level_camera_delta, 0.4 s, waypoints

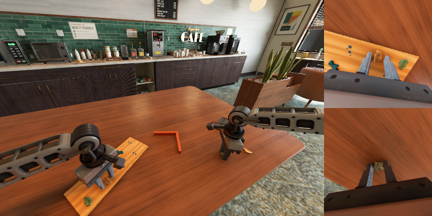R 279 439 335, 0 100 0, 19 0 98, 28. L -201 430 220, 0 100 1, -47 1 -88, 32. Base. Head -14 31. Camera 451, 0 51 86, 100 0 0

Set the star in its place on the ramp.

R499493500500500500472 L500490500500502500500
